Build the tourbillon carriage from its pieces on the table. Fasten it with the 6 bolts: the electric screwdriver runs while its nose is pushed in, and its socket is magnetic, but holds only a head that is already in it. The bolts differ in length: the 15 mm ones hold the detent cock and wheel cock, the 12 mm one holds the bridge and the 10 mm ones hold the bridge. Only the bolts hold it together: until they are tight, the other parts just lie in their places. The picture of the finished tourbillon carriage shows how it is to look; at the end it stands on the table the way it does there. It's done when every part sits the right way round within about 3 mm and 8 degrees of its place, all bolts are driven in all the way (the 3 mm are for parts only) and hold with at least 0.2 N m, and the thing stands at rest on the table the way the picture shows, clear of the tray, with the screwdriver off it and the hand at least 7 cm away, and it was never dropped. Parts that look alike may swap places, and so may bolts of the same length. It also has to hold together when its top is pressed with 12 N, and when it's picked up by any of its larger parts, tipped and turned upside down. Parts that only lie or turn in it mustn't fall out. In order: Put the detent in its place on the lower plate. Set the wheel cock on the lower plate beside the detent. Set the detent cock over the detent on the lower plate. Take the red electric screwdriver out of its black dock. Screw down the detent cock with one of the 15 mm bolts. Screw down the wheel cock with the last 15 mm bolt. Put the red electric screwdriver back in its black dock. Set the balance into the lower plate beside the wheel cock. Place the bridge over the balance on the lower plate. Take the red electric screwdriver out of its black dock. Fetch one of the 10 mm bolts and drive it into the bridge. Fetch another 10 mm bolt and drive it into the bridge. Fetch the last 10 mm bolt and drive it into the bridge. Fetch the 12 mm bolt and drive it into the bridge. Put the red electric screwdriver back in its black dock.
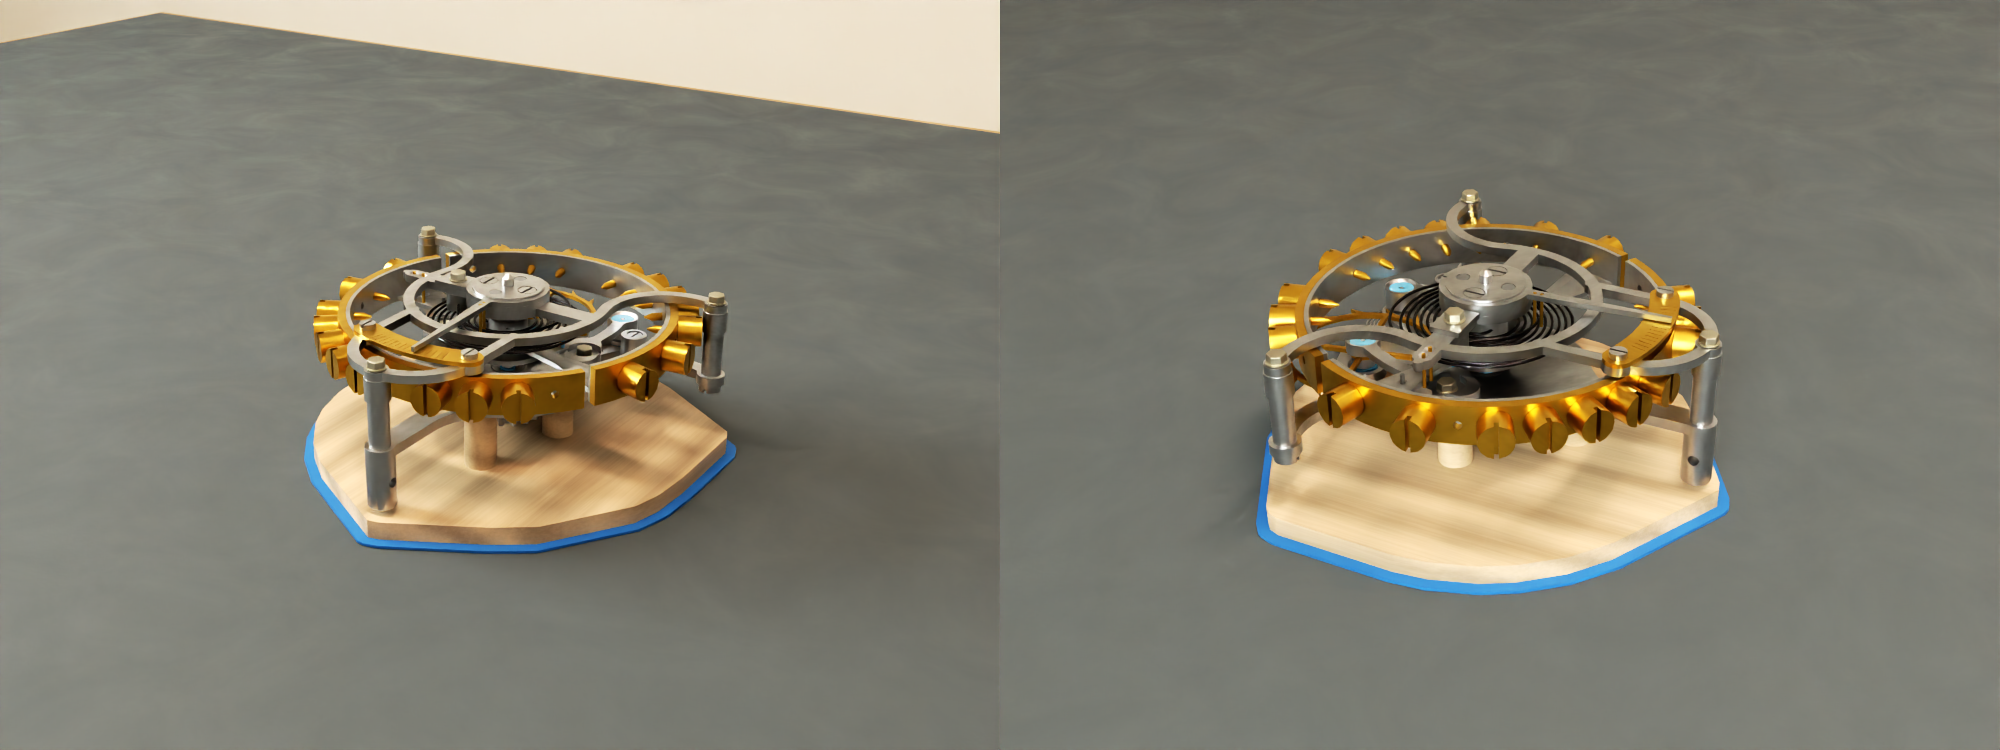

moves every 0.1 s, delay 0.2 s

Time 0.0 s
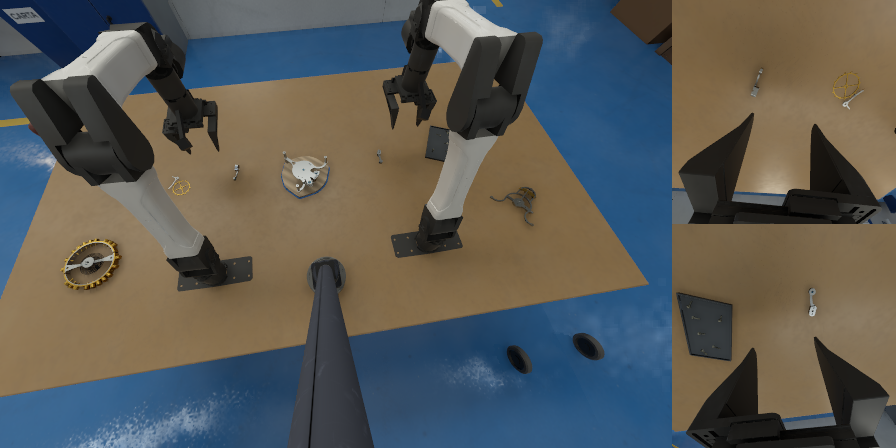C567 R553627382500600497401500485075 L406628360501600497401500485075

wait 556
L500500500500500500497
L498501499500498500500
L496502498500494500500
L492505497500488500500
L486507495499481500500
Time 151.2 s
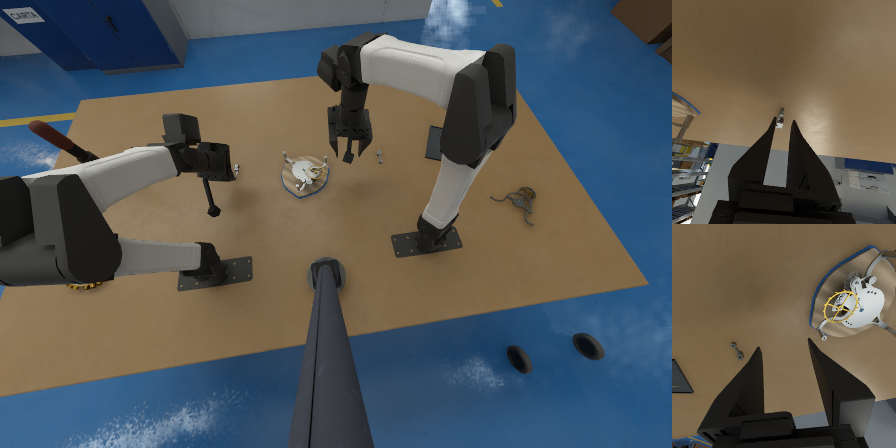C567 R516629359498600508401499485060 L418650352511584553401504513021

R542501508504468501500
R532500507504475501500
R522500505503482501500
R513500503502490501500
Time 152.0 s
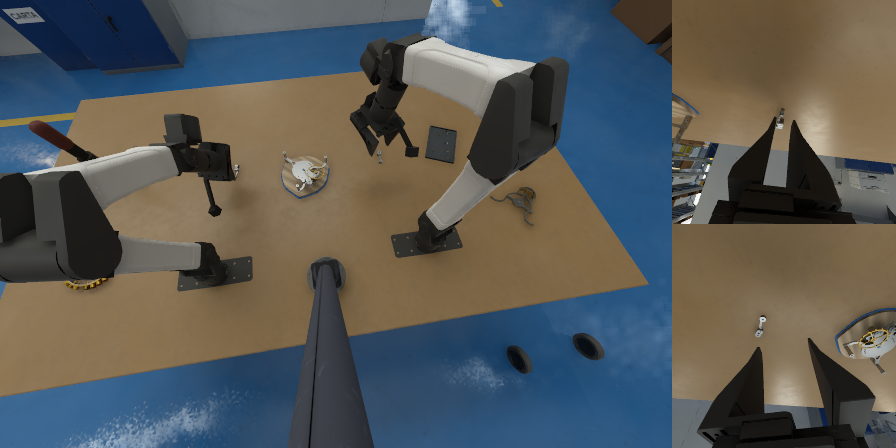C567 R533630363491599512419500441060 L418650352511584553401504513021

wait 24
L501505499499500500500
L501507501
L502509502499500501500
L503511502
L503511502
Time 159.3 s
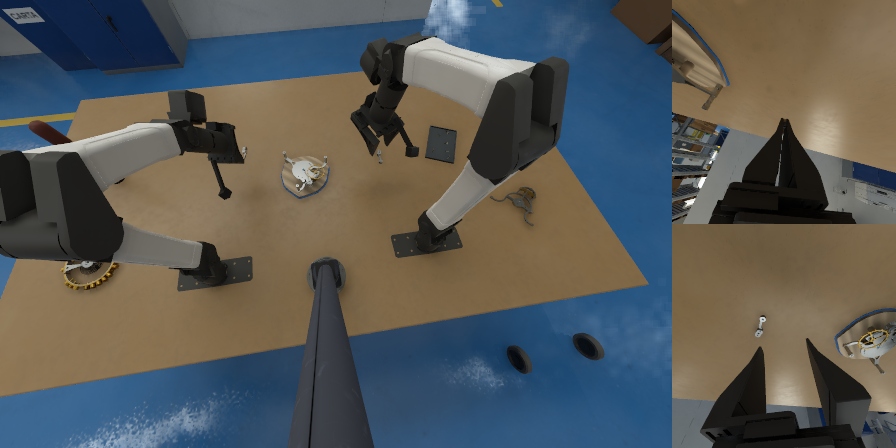C567 R533630363491599511419499442034 L433640364530579554405526515003

R473491519498515509500 L559478529498505473500
R463488524497520512500 L562479526497506473500
R455486527495524514500 L565480521495508473500
R453485530494527515500 L567482516493510472500
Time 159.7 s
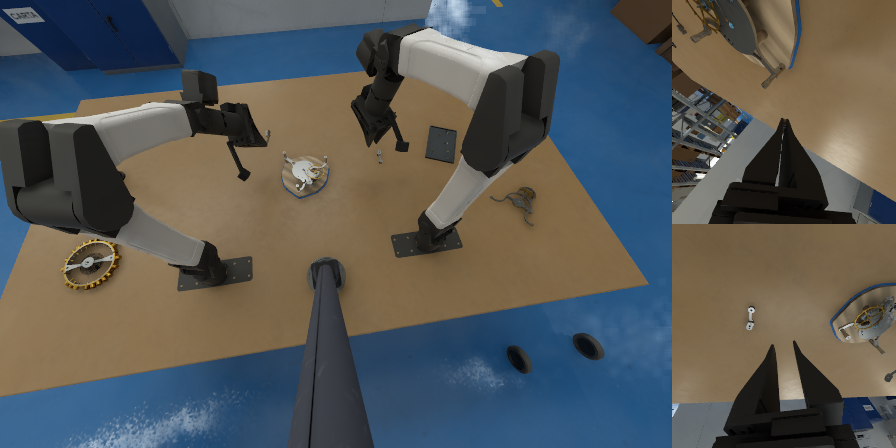C567 R525627368483598512411490455024 L453633374555567550418554518003

R453486530493527515500 L566486512490511472500
R455488529492525515500 L563491508489512474500
R458492527493522513500 L558496505489512476500
R464498520494516510500 L546499502491511482500
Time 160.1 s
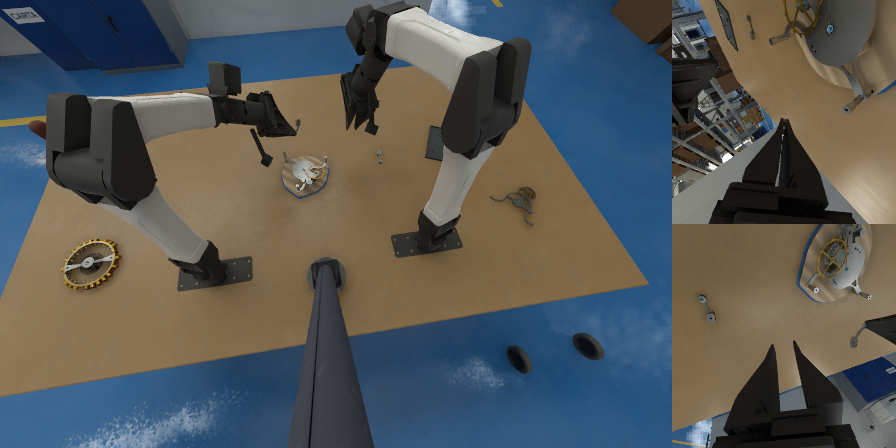C567 R509622379470594512405471486024 L475628378579550535442579519003

R472503516496512507500 L532500500493509487500
R481506510497507505500 L519499500496505492500
R488506507
R493504504 L504497501500501498500
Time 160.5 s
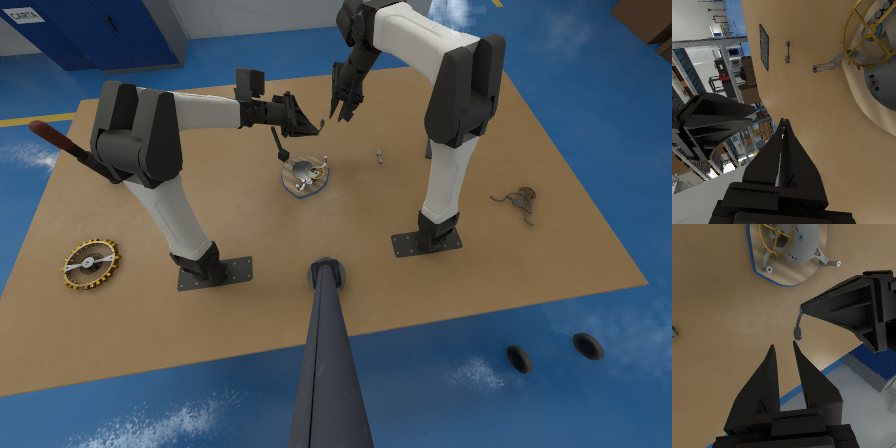C567 R499622384463592512408462503024 L487628378590538522459590515003

hold
L503499500
hold
hold
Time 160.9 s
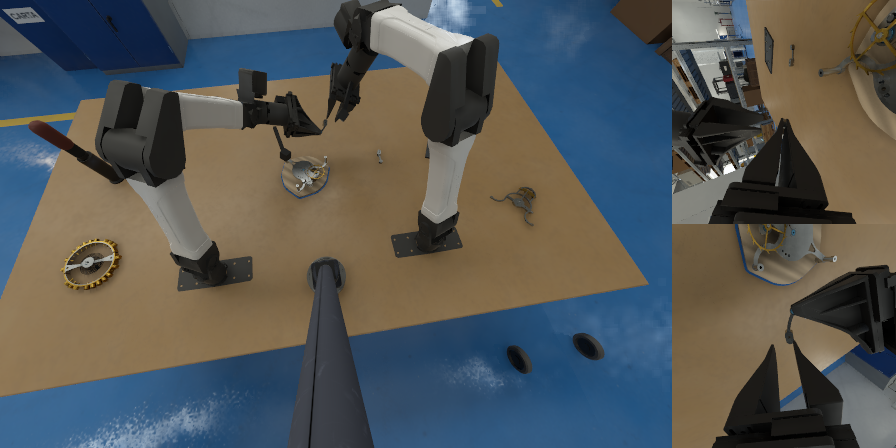C567 R498623385462592512408461504024 L488628378590537521460590515003

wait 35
R497501501
R496503501
R494506502
R492508504
R490511505499500502500
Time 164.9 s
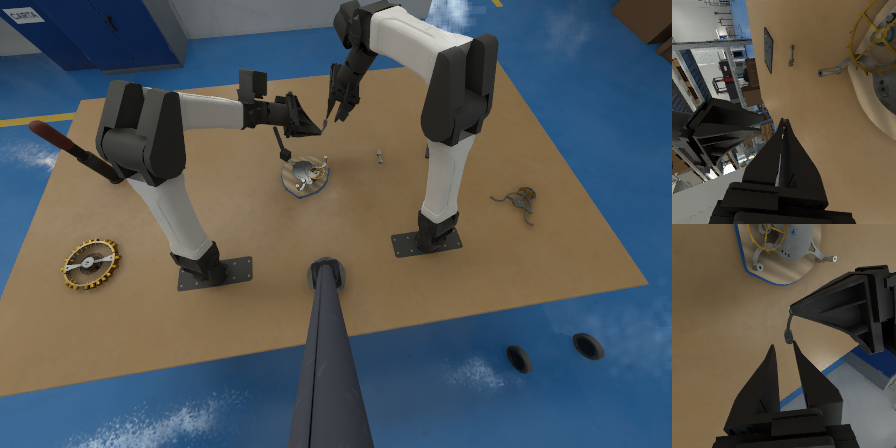C567 R497623385462592512408461504024 L488628378590537521460590515003

R489513505
R490513505
R492511504
R494510503
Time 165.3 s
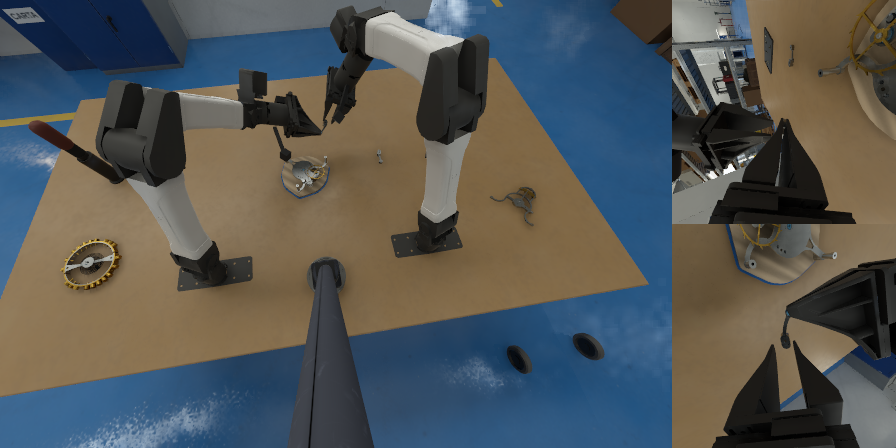C567 R494627387461591512408460504024 L488628378590537521460590515003

R496508502
R497507501500500500500
hold
hold
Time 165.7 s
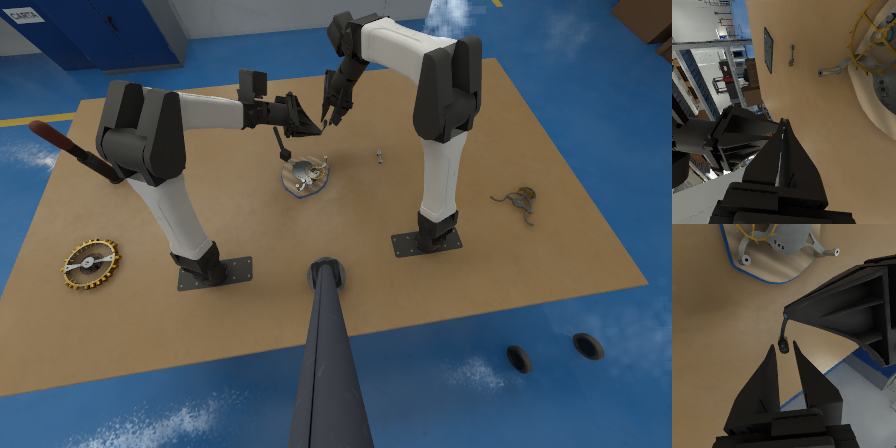C567 R493629388460591512409460504024 L488628378590537521460590515003

R499504500499501500476
hold
R498504499
R498504499
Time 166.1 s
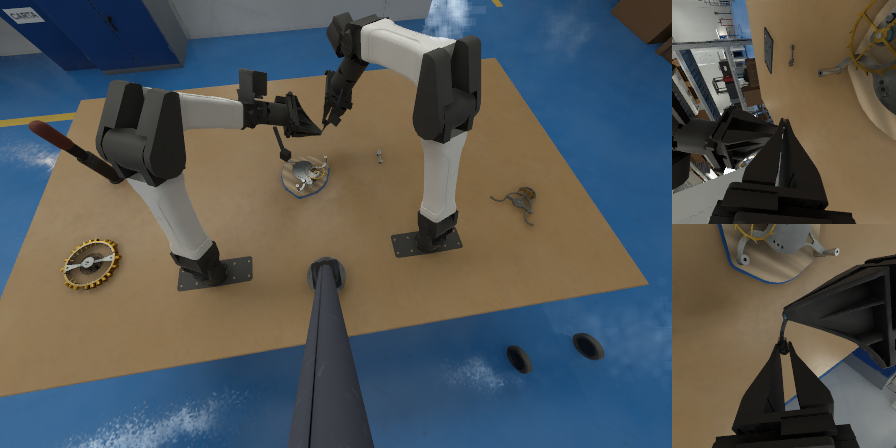C567 R493629388460591513409459504011 L488628378590537521460590515003

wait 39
L502499500
R498503499 L502500500500501500514
L502500500500501500512
hold
hold
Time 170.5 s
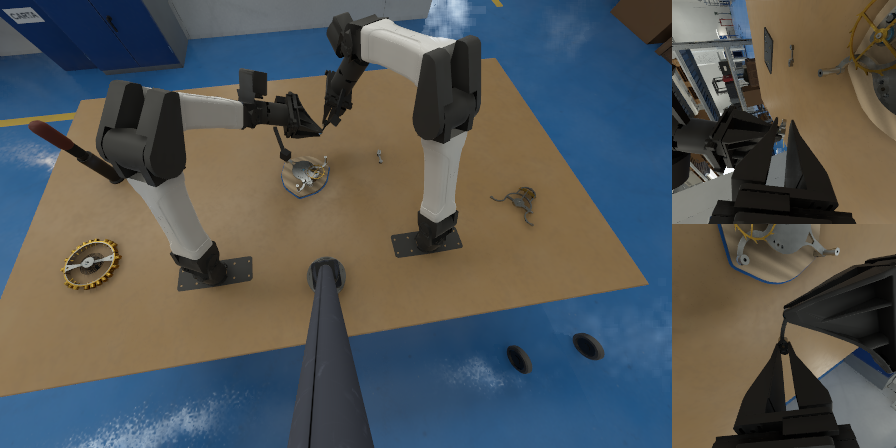C567 R493629388460591512409459504011 L488628378590537521459590515017

L501500500
L498499499
L495497497
L488495496
R499502499 L479492495501499501500
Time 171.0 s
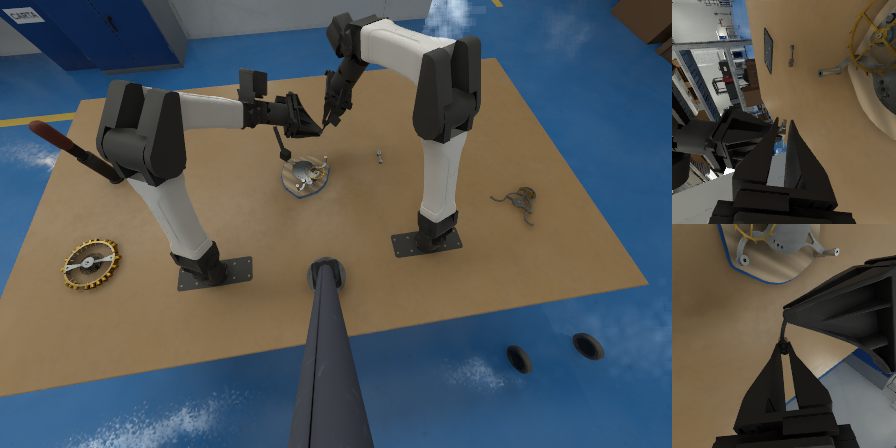C567 R493629388460591512409459504011 L487628378590537521460590515015

R500499498 L470493495501497504500
R501495494499500499500 L464495495502496509500
R502488486498500496500 L457502495503494516500
R505481477498501492500 L450509493503492523500
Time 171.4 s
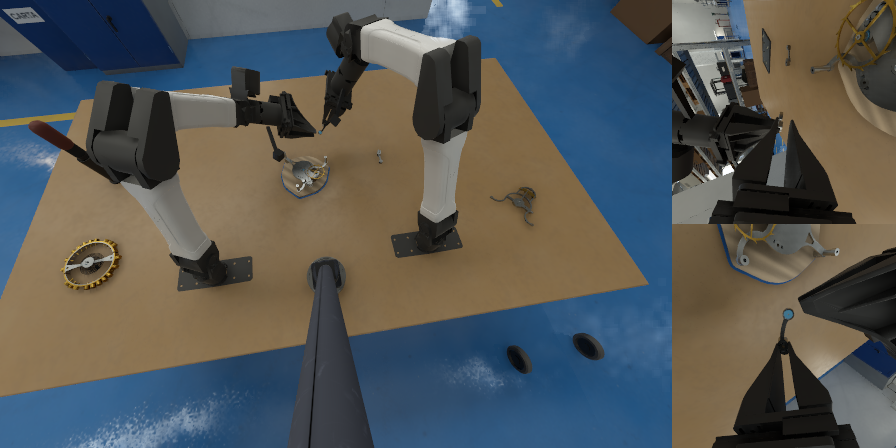C567 R493629388460591512409460504011 L480627377589540523457589515015

R507478466499501488500 L445513488502492528500
R509481457499501485500 L441514483501494531500
R512494452499501482500 L440513477499496532500
R516511449499501480500 L439510471498498532500
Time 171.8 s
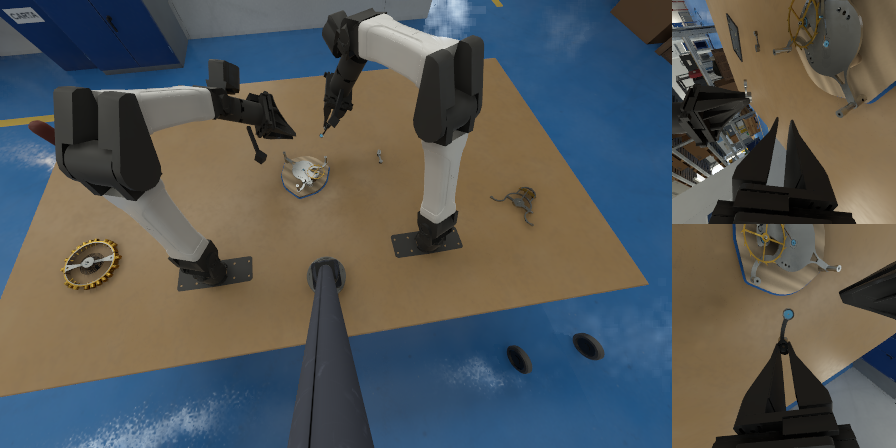C567 R495625379471595509405470506011 L463630375572561532433573513015

R520527451500501480500 L440505467496501530500
R523537454500501481500 L441501462495503529500
R522542461501500484500 L444497459493505528500
R519543467502500487500 L448493458492506526500
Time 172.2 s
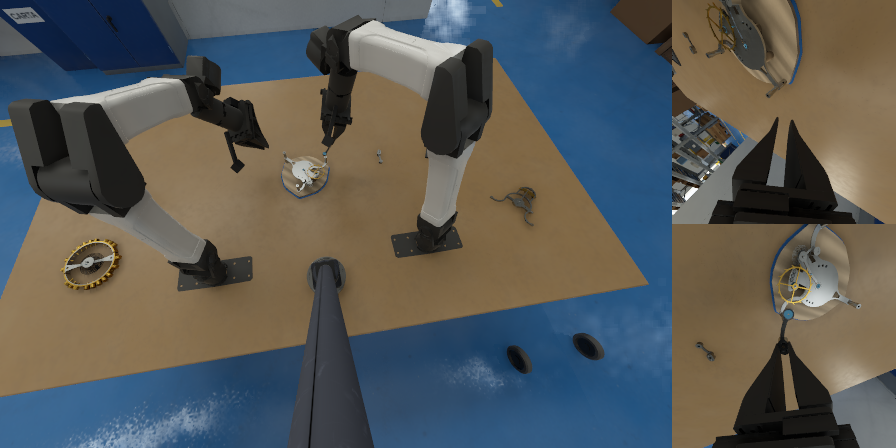C567 R500630363493599509400492506011 L442633365544584532411544510015

R515538476502500491500 L453492460491506523500
R511531484502500494500 L459491464492506519500
R506522491 L469492473494505514500
R503513496 L479493481496504509500
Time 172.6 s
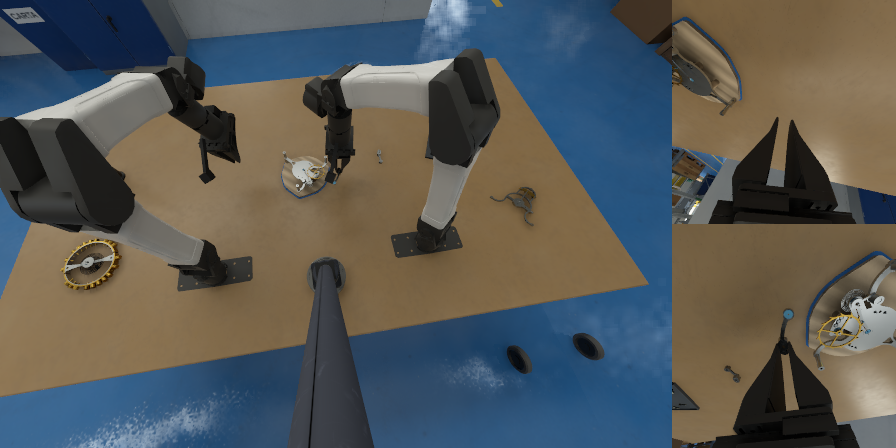C567 R506644352508599510400507506011 L425632352519596520402516514015

R501506499 L488496489497502505500
hold
L498498498500500501500
hold
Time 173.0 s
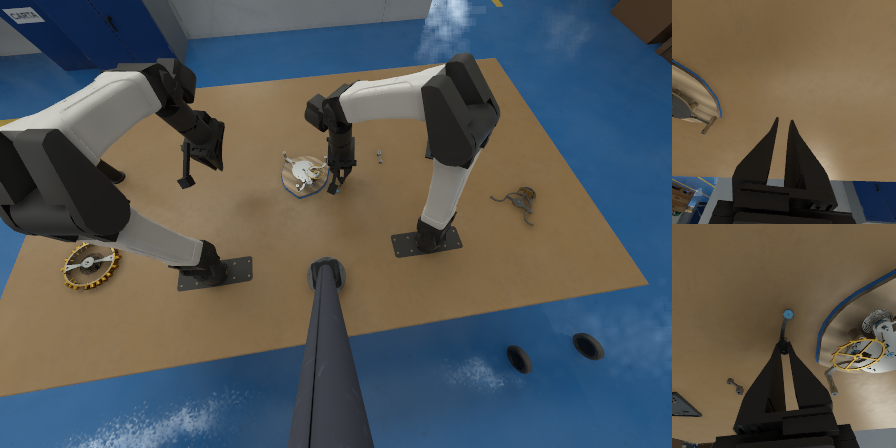C567 R507649351509599511401509506011 L418630346509598515402507517015

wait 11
R500501500
R500502500
R500503500
R500506500
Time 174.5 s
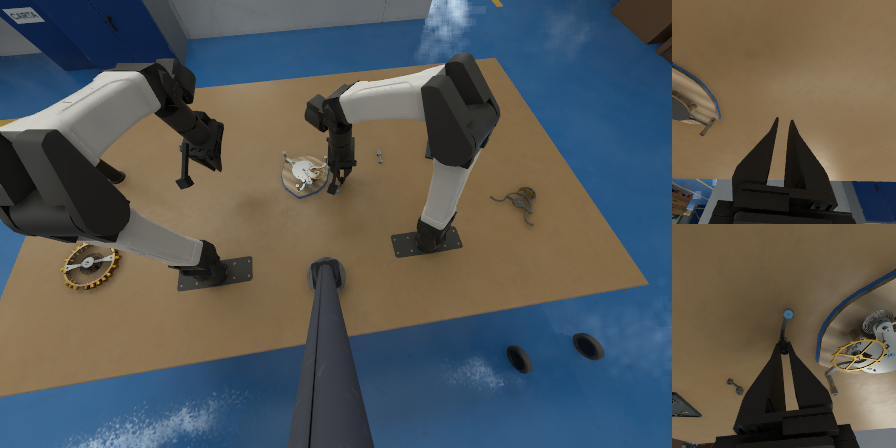C567 R507649351509599511401509506011 L418630345509598515402506517015

R500508500
R500510500
R500510500
R500508500
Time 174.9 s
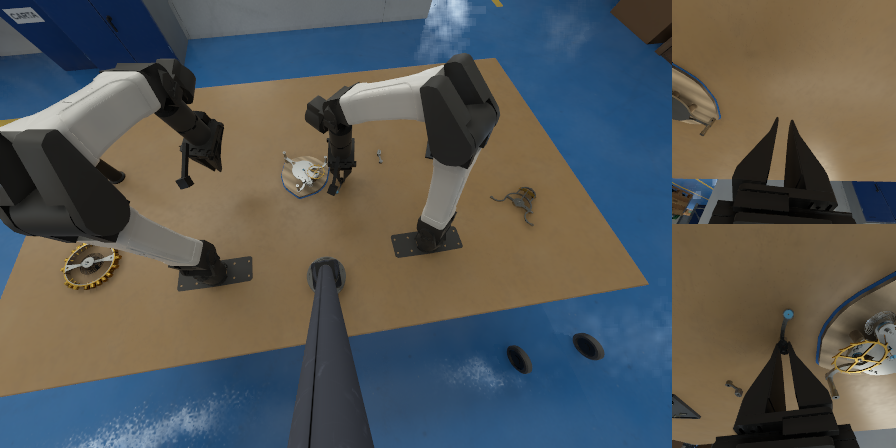C567 R507650351509599511401508506011 L418630345509598515402506517015

R500506500
hold
R500503500500500499514
R500502500500500499510
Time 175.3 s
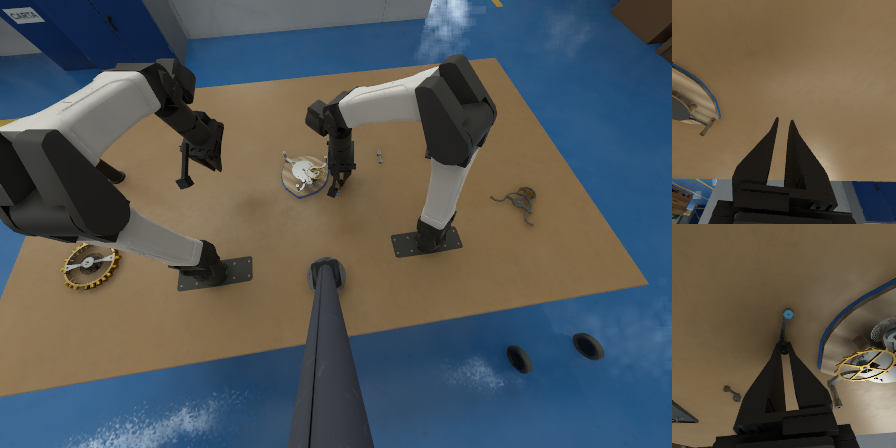C567 R507653351509599511401508506011 L418630345509598515402506517015

hold
hold
hold
hold
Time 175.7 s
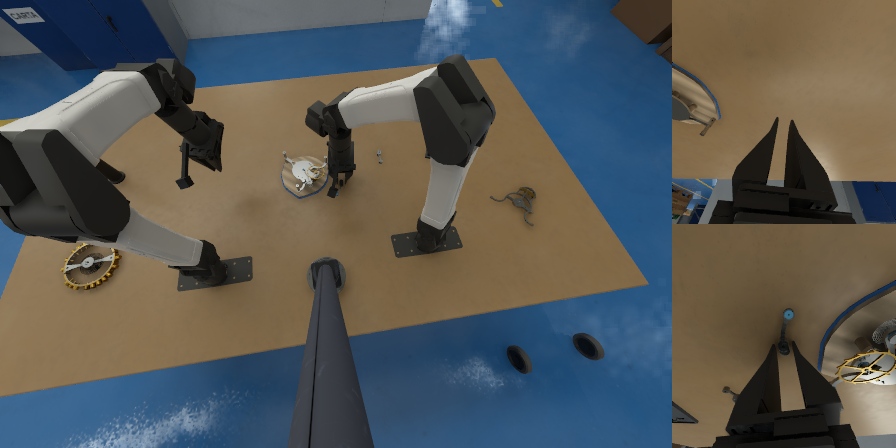C567 R507653351509599511401509506021 L418630345509598515402506517015

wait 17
R499500500 L499498499500500501506
R500494500 L502494498501500501500
R500486501 L505487495
R500480501 L511476492503499500500
R500477501 L517466487503498499500
R505480504 L522457481504498499500
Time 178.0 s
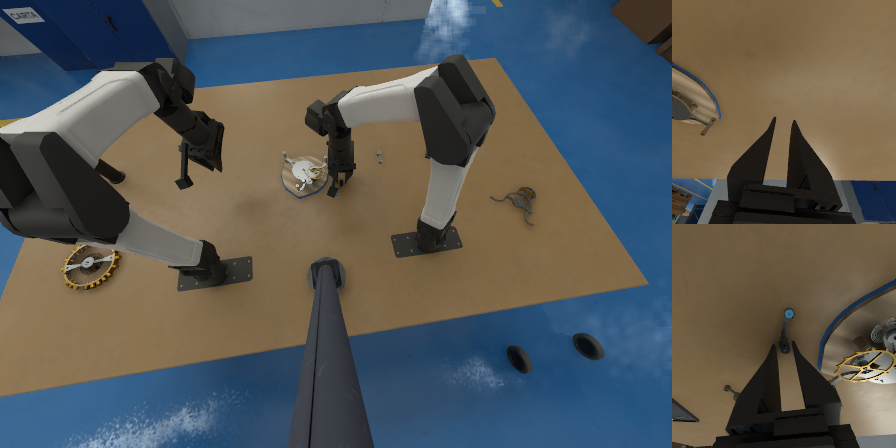C567 R507651351510599510401510506021 L419628344508598515402506517021

R511485509500499501500 L525453476504498499500
R524488518500499502500 L528455474504497498500
R535488525499499502500 L532460475502497498500
R546486528499499503500 L538471483500497498500
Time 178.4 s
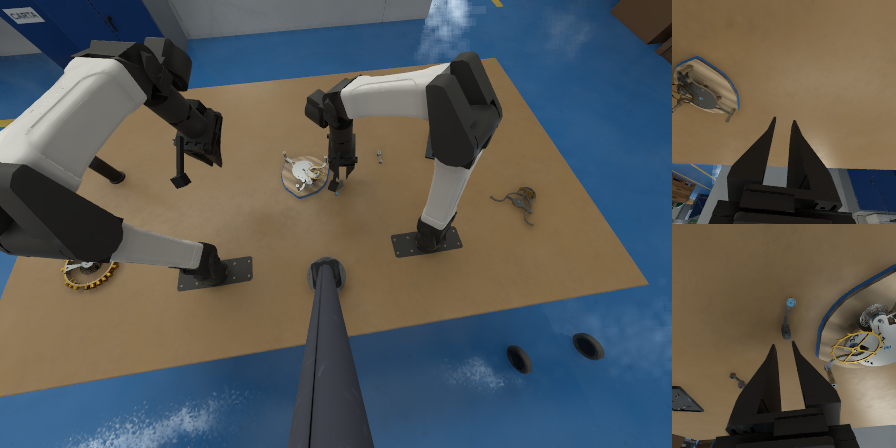C567 R509645352510599510401509505021 L427614338510597520401507515021

R554485527499498503500 L545482492497497498500
R561484525499497503500 L553495502495497499500
R564484522499497503500 L559504508493497500500
R565484518500497503500 L561513513493497501500
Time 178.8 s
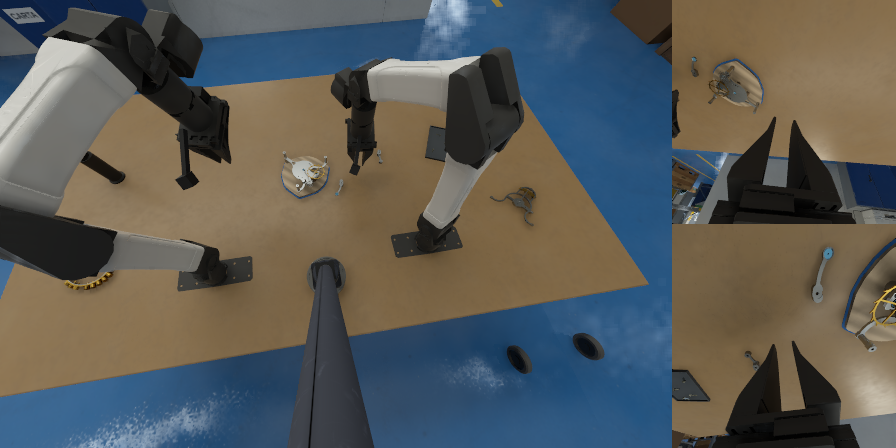C567 R525641363506599510400506504021 L440605333512597520401510512021

R566484514500497502500 L559518516494497502500
R567484509501497502500 L556524520495498502500
R566484504502497502500 L554528522
R562485501503497502500 L553532522497499501500
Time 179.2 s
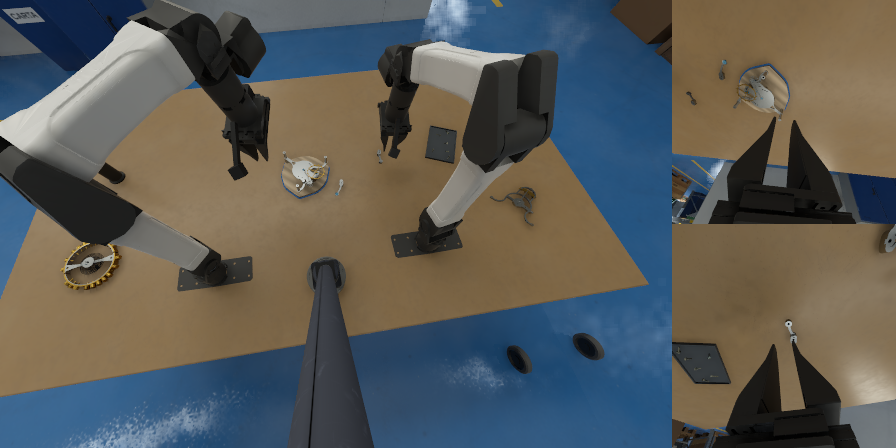C567 R547635369503599511400503501021 L461609337510599512401509508021

R557488497 L552535520498499501500
R545491495501498501500 L552538518498499502500
R531494495501498501500 L551540514498499502500
R517496497 L549542511498499502500
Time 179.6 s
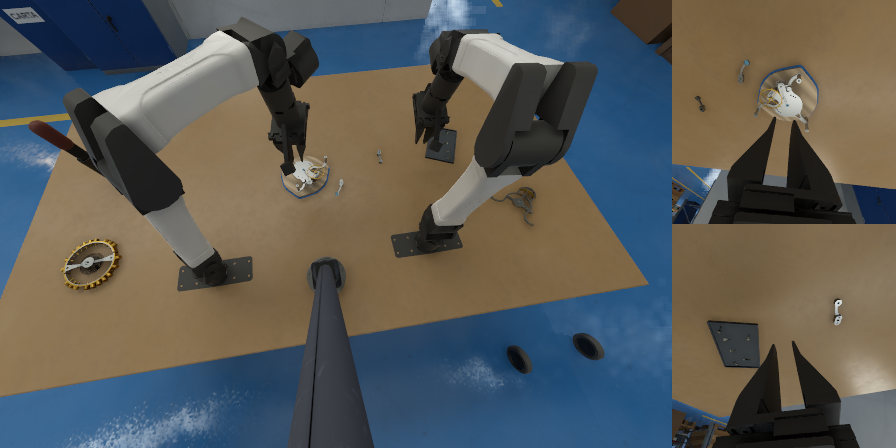C567 R568631370502599514400502499021 L479620344509599509401509506021

L546543508
L540543505499499501500
R500498499 L534542503499499501500
L524537503
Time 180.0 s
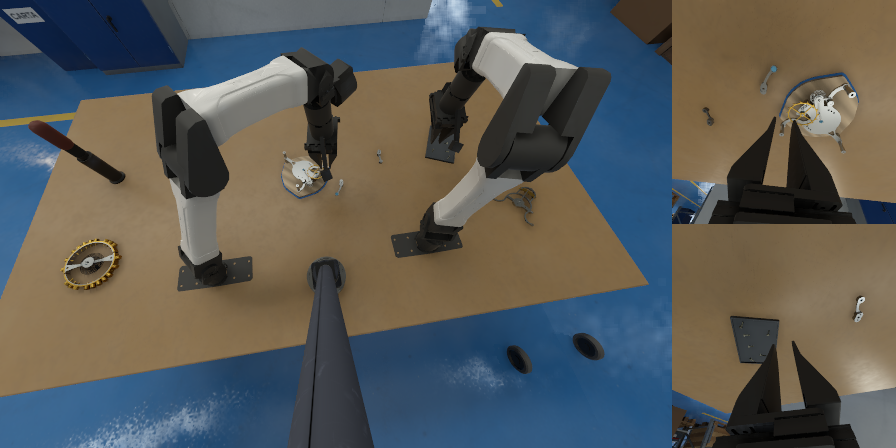C567 R574630370501599515400501498021 L495634348507600507400507505021

L514530504
L507521504
L504515502
hold
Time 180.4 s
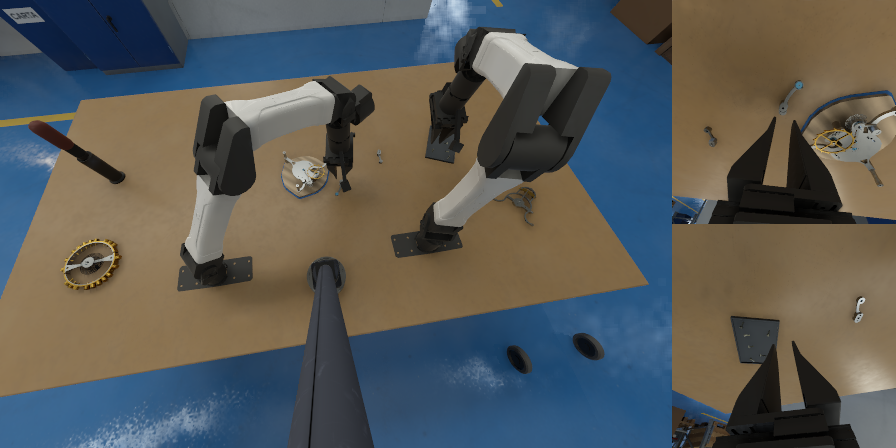C567 R574630369501599514400501498021 L502645349507600506400506504021

hold
hold
hold
hold
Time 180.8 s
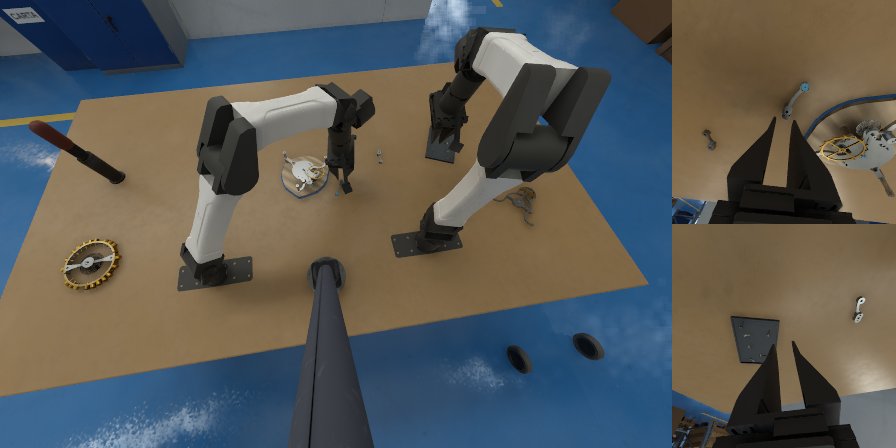C567 R574630369501599514400501498021 L503647349507600507400507504021

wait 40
L500507499
L500509498
L499512497499500502500
L498514497
L499514498
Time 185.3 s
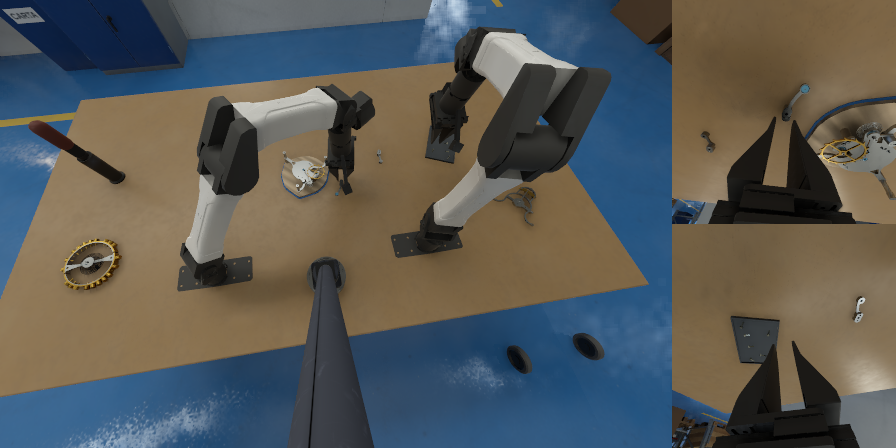C567 R574630369501599514400501498021 L503649349507600506400506504021

L499513499
L499510501
L499508500
hold
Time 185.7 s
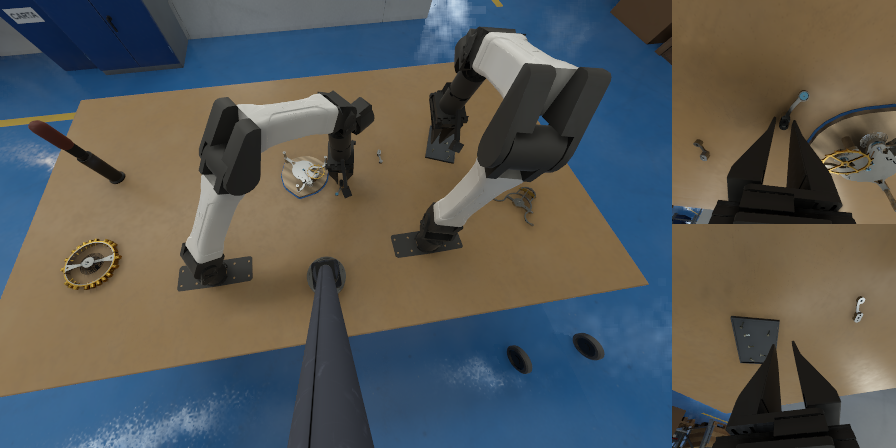C567 R574630369501599514400501498021 L503652349506600506400506504021

hold
L499503500500500501479
hold
hold
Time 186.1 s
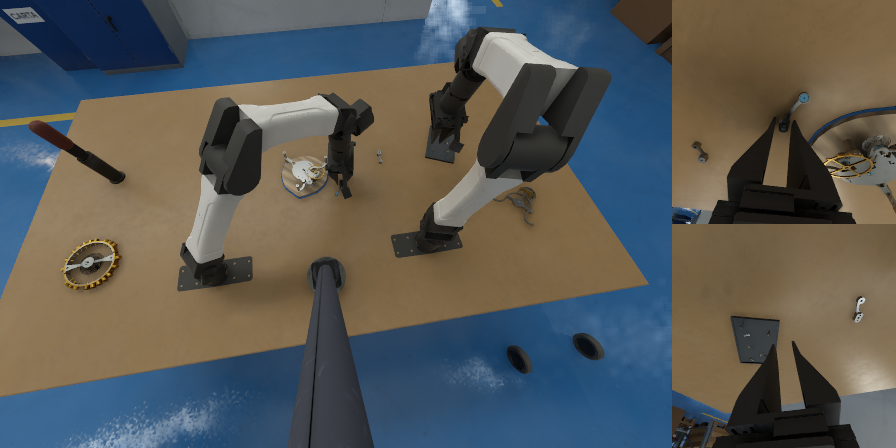C567 R574630369501599514400501498021 L503653349506600506400506504015

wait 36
L499502500
L499498500
L499491500
L499481502500499500500
L499469503500497499500
L496457506501492498500
